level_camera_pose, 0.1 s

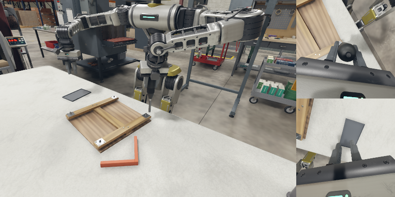R -421 309 846, 0 100 0, -100 0 0, 24. L 24 281 641, -7 91 41, 99 0 17, 36. Base. Camera 481, 2 48 88, 100 -4 0
R395577461500600500400500500024 L506570410493591541599500517036 B500500500

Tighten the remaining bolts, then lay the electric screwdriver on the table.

L506572410493591541599500517025
